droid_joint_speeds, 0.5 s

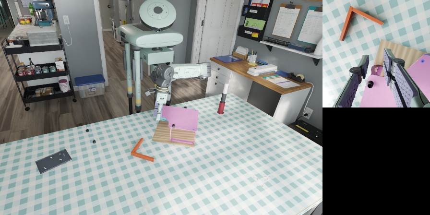R joints -31 110 74 100 66 93 37, 659 -223 185, 2 -14 -99, -93 37 -7, 28. Torso joints 556. Base. Camera 1458 -608 777, -76 38 -52, 43 90 3

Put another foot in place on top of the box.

[0.17, 0.01, -0.01, 0.30, 0.05, -0.44, -0.95, 0.77, -0.002, 0.000, 0.000, 0.000]
